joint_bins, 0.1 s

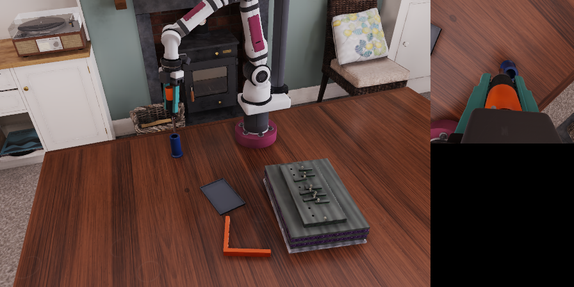R joints 85 3 117 -10 60 -51, 51 -335 993, 9 -14 -99, -80 -60 1, 30. Camera 1127 -416 1604, -79 17 -59, 25 97 -5

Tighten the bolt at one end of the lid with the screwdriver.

118 128 125 126 133 124 0
